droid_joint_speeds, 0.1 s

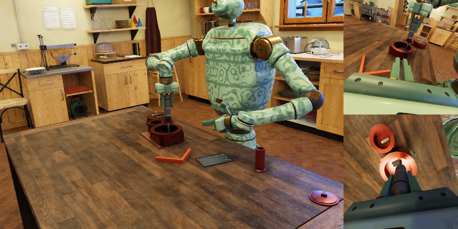R joints 77 37 -81 117 112 -116 46, 399 -133 188, 1 -1 -100, -94 33 -1, 36. L joints 2 52 -24 110 137 -50 104, 377 158 156, 25 -94 -22, -97 -26 0, 7. Torso joints 350. Base. Camera 1232 1223 615, -51 -81 -29, -83 55 -6

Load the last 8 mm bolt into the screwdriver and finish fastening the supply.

[0.01, 0.01, 0.00, 0.02, 0.01, 0.00, 0.01, 0.77, 0.00, 0.00, 0.00, 0.00, 0.00, 0.00, 0.00, 0.92, 0.000, 0.000, 0.000, 0.00]
